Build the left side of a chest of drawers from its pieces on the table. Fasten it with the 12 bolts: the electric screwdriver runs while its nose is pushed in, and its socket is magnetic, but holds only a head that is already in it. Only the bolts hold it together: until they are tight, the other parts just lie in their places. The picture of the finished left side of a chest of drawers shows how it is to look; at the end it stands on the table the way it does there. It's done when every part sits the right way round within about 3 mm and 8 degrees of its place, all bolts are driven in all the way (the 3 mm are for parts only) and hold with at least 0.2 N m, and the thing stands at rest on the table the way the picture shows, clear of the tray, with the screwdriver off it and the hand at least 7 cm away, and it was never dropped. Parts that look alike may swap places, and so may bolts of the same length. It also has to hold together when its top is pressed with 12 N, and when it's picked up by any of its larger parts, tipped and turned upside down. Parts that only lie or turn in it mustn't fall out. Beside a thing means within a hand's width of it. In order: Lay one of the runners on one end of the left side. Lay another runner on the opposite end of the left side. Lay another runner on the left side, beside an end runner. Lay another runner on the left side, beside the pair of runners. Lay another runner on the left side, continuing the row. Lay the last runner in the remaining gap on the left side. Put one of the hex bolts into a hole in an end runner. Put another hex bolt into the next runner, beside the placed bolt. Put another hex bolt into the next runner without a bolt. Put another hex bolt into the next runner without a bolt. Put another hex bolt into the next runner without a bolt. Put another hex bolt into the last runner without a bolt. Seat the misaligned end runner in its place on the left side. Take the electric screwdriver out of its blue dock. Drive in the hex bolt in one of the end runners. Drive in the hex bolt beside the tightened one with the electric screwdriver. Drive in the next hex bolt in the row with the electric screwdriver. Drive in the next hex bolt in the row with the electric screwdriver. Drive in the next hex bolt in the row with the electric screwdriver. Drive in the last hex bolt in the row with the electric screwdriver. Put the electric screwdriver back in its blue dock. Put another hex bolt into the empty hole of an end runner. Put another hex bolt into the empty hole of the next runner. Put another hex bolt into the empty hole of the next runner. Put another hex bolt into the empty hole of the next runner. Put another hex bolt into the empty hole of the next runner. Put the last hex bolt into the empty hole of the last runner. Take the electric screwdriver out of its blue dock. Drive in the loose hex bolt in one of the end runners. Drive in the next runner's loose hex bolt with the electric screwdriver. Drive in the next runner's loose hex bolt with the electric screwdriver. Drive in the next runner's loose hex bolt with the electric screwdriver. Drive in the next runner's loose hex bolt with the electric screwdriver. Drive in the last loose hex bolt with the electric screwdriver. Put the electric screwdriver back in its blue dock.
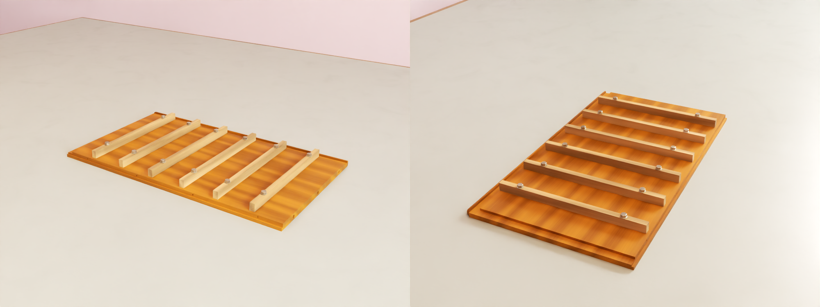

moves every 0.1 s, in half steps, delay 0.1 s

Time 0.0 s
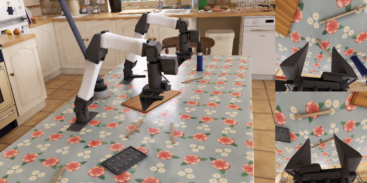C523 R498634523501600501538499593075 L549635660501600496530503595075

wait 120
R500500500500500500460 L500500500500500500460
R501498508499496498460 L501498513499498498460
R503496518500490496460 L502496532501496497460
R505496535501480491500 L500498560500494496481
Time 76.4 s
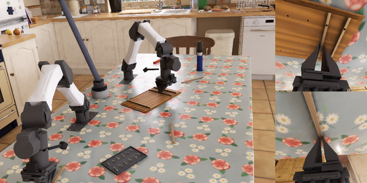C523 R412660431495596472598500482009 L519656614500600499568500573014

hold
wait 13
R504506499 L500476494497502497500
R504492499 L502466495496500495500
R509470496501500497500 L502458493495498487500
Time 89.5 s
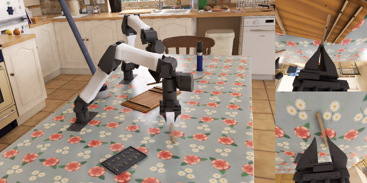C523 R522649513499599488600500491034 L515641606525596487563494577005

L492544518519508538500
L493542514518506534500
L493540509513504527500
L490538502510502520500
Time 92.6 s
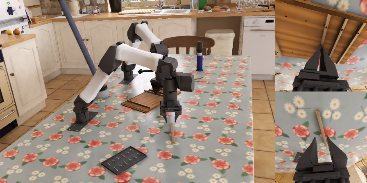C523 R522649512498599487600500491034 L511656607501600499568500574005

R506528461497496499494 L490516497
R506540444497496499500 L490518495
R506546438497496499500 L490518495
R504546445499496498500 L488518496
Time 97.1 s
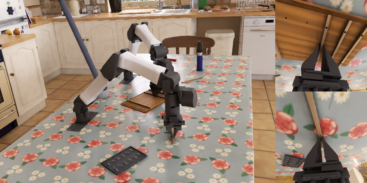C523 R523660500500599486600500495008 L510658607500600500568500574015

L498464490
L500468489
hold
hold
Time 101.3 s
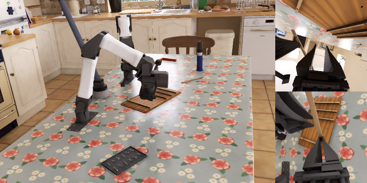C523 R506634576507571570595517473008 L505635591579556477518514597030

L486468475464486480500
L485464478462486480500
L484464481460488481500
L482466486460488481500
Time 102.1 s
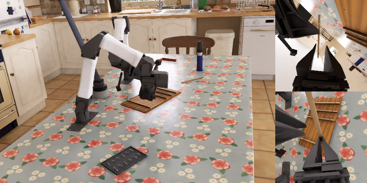C523 R506634576507571570595517473008 L500625584593525472510553584030

L513484499480492493500
L514496497
L512502497496500500500
L511504500
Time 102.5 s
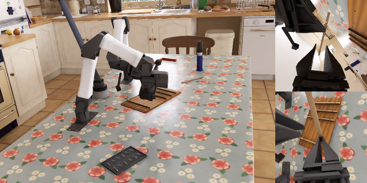C523 R506634576507571570595517473008 L500623582594519472511561578030

L510504503
hold
L505502502
hold
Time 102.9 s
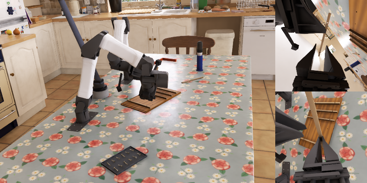C523 R506634576507571570595517473008 L501624582594519472511562578030

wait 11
L505504502500500500495
L511512500502500499500
L516520498503500501497
L526524494503500501500
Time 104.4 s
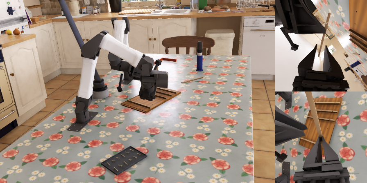C523 R506634576507571570595517473008 L502624582594518472511562578022

L533528491
L535530491
L531526492504500499500
L522520496
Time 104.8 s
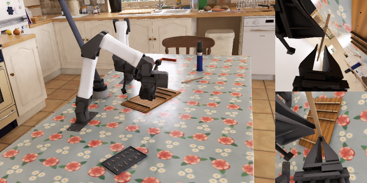C523 R506634576507571570595518473008 L508627580595518473511561578022

L516516498
hold
L506512500
hold
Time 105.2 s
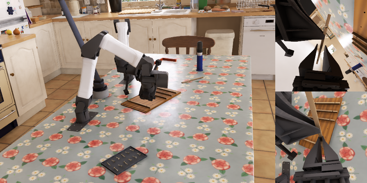C523 R506634576507571570595518473008 L510627580595517473512561578022

L503512501503500501495
hold
L504514500503500501495
L504514500503500501495
L503512501503500501495
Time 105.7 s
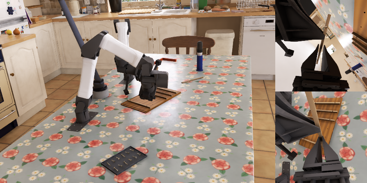C523 R506634576507571570595518473008 L510627580595517473511561578012

L503510501503500501497
L503510501503500501497
hold
L503512501503500501497
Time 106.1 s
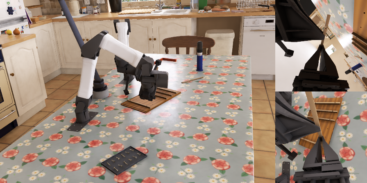C523 R506634576507571570595518473008 L510627580595517473511562578005

hold
hold
L503510501503500501504
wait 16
R496492506502500499516
hold
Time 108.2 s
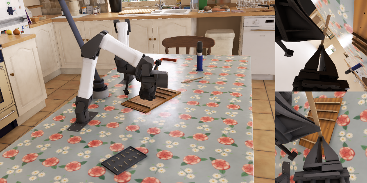C523 R506634576507571570595517473008 L510627580595517473511562578004

hold
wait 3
R499494503
R501494491500500500500
R502492482
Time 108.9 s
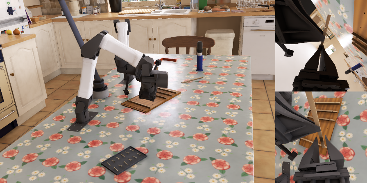C523 R506634576507571570595517473024 L510627580595517473511562578004

R503484471499498496500
R505478457494496491500 L504510499505502502500
R498478447489492483500 L507508491510502503500
R491486444484488476500 L509508486517506504500
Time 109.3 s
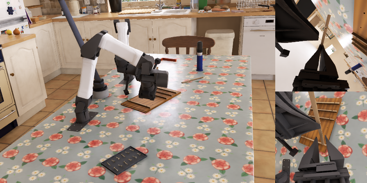C523 R506630571508572569596514475024 L510628580594518472511561578004

R484500442480484471500 L512508480524510506500
R481504445479480468500 L513512480530514510500
R477504453477476468500 L513514480535514512500
R475508465478472472500 L515516483538516515500
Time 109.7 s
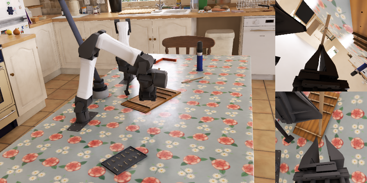C523 R504631561514578561599495484024 L512629577592526469515549586004

R474512472478470476500 L515516488539516517500
R475514475479468478500 L512516493537518518500
R477514475479468478500 L512514497537518518500
R477512475479468478500 L510512503537518518500
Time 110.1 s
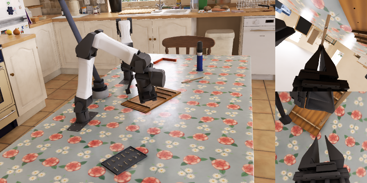C523 R500633556514584552598480506024 L513631575585541468521530593004

R476512473479468478500 L509510507536516520500
R477510470477466479500 L507508512534516521500
R477510470477466479500 L506506515532516522500
R477510470477466481500 L504504520532518522500
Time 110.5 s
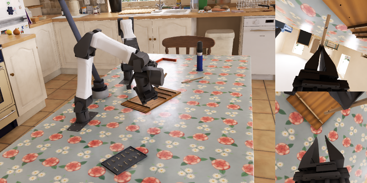C523 R496636552515589543591470529024 L515633576576558470529512595004

R479510468478466483500 L501502523531518524500
R480510465478466483500 L499500526531516524500
R482510464479466485500 L498498529530516527500
R481510462477466485500 L495496532528516528500
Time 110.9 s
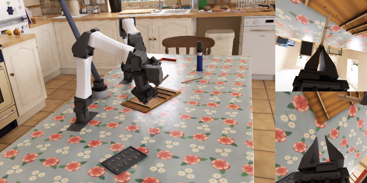C523 R493638546516593534579467552024 L514632581564573475538499592004

R481508462477466485500 L492498535526516528500
R480506461477464485500 L491504536526516528500
R482504460478464487500 L491520536525516531500
R484504459477464490500 L492532533523514532500
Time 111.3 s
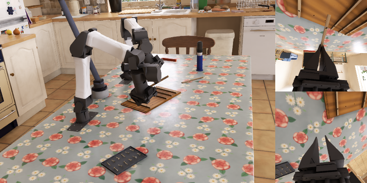C523 R490639540517596524562471573024 L512632587548586482549491587004

R484504459477466492500 L493538531520512529500
R485504461477466492500 L493538526516510524500
R487502467478462494500 L492538523514508520500
R492500473478460494500 L489544528515508522500
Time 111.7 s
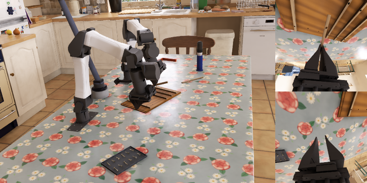C523 R487640533517598514543480588024 L511638592532594488557491582004

R496498480481460495500 L484554536518510529500
R499496487481460495500 L483558543521512537500
R501494491481460495500 L481556544520510539500
R502494493483462496500 L480552538516510535500
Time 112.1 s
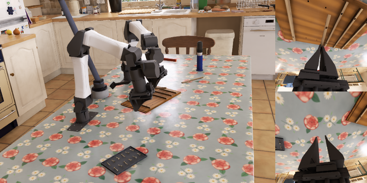C523 R486640529516598505520491598024 L509645597516599495564494577004

R502494495486468497500 L482548524511508528500
R503496497490476497500 L481544512507504519500
R502496499492484497500 L479538502504502511500
R500496500495490498500 L480532497
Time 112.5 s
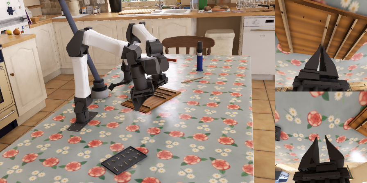C523 R487639529517599501502499600024 L506652600501600499568500574004

R500496500 L483526494
L483524494
L485520495
L488518496
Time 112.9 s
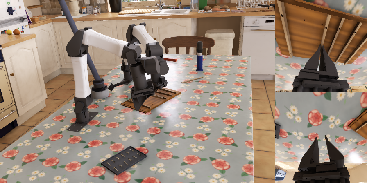C523 R487639529517599500500500600024 L504655600501600500568500574004

L488518498
hold
L491516499
hold
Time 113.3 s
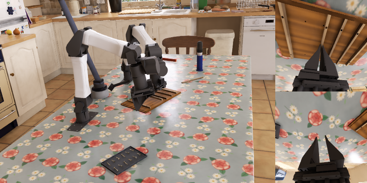C523 R487639529517599500500500600024 L503656599501600500568500573004

hold
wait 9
L490514497
L490516495
L490518495
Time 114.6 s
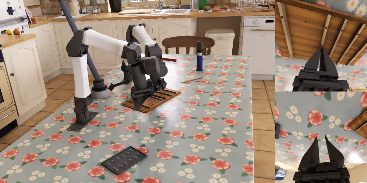C523 R487639529517599500500500600024 L503656599501600500568500574004

L490518495
L490518495
L490518495
hold
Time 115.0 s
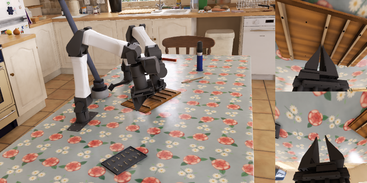C523 R487639529517599500500500600024 L503658598500600500568500574004

L491514499
hold
hold
hold
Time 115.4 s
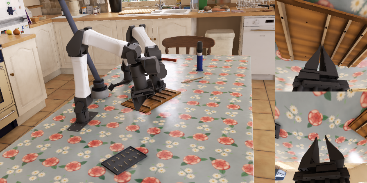C523 R487639529517599500500500600024 L503658598501600500568500574004

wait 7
L491512499501500504514
L491512499501500504510
hold
hold
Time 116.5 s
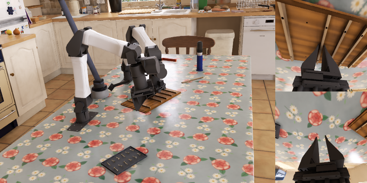C523 R487639529517599500500500600024 L502658598500600500568500574014

hold
L495498498498500501500
L498478494496500500500
L498468494494500500500
L497464493
hold
L500472489
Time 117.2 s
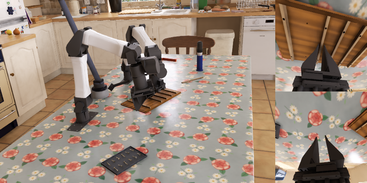C523 R487639529517599500500500600024 L502657599500600500568500574014

L501476491493500498500
hold
hold
hold
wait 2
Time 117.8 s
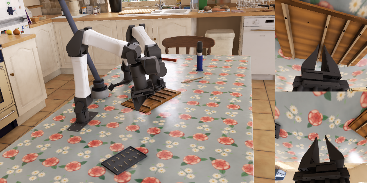C523 R487639529517599500500500600024 L502656598500600499568500574014

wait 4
L500478494
L506470498495498498500
L516460502496494495500
L532454509496488495500
L552454518496480495519
L574466531496470495500
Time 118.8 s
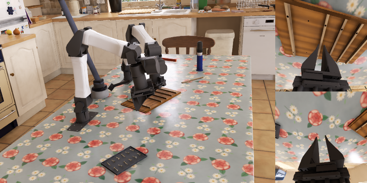C523 R487639529517599500500500600024 L505652599501600499565501576014

L590480542497464493500
L597488550497460493500
L597490556497458493500
L595492561497458493500
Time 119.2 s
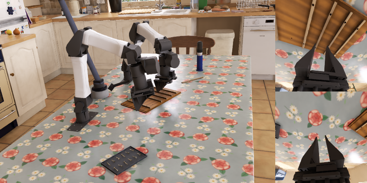C523 R487639529517599500500500600024 L521650606503600498547500588033

L593494567499458492500
L588494571499458492500
L584492577499458492500
L581490580499456492500
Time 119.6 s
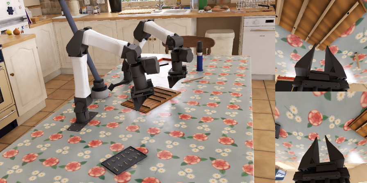C523 R487639529517599500500500600024 L538650618507600499522499598033

L582490582499456492500
L577490586499458492500
L570490591499458492500
L565490595498458490500
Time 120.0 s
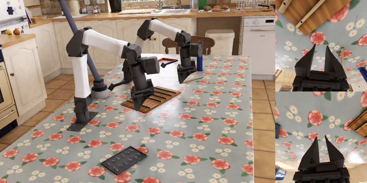C523 R487639529517599500500500600024 L553649634509600501495499600033

L560494599501458491500
L552494598501460491500
L543494588502462493500
L530494570500470494500
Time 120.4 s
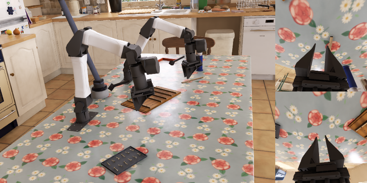C523 R487639529517599500500500600024 L563649651512599504469500595033

L522492551500478494500
L513492533
L508492520500492496500
hold
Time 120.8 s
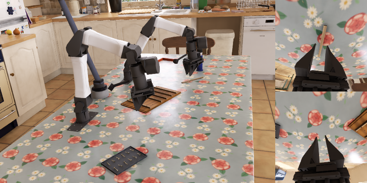C523 R487639529517599500500500600024 L567649659513599505458501591033

hold
L505492507
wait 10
L507494506501498497495
L517504510502498499500
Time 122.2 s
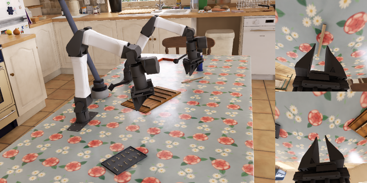C523 R487639529517599500500500600024 L567649660513599505458501591033

L531518518503498501495
L554536528
L567550538503496503500
L565554539503496501500
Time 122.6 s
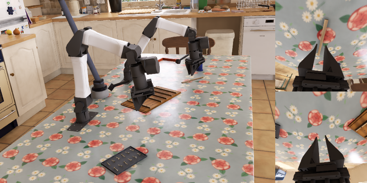C523 R487639529517599500500500600024 L573652662513599506457501590024

L553550535
L529540525503498501500
L515532516501498502495
hold
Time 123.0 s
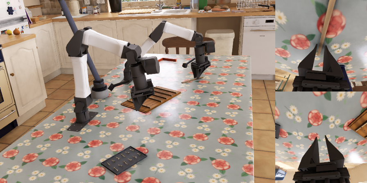C523 R487639529517599500500500600024 L580660667511599506455500589023

L506518509503500501495
hold
L506518509503500501495
hold
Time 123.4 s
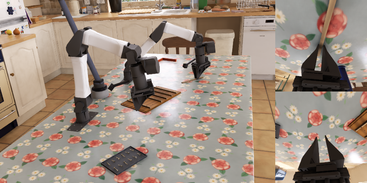C523 R487639529517599500500500600024 L581660667512599506455500589009

L504518509503500501497
hold
hold
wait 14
R502500499497498499506
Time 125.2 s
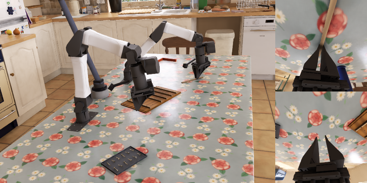C523 R487639529517599500500500600024 L581660667512599506455500589009

R507506502494502500500
R517512506491504499500
R530516510485506495500
R538520515482508492500
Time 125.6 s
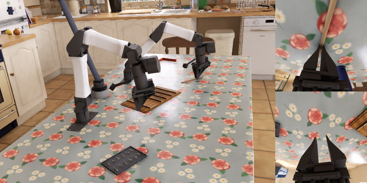C523 R490640529519598495502505600030 L581660667512599506455500589009

R544520519479510489500
R546518525479512489500
R548514528479512485500
R547512531480512482500 L505508507
